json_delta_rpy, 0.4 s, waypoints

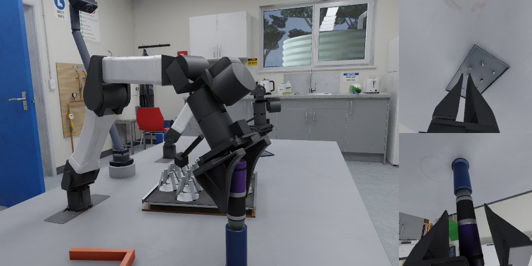R 550 -450 138, 51 -16 -85, 29 96 -1, 68. L 446 396 55, 5 5 -100, -81 58 -1, 10. Camera 672 -941 344, -34 93 -16, 94 34 -3

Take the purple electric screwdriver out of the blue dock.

{"right": {"position": {"x": 0.9, "y": -0.1, "z": 0.2}, "rotation": {"roll": 0.2, "pitch": -0.7, "yaw": 0.6}}, "left": {"position": {"x": -15.3, "y": 59.4, "z": -14.6}, "rotation": {"roll": 1.4, "pitch": 0.4, "yaw": 6.6}}}
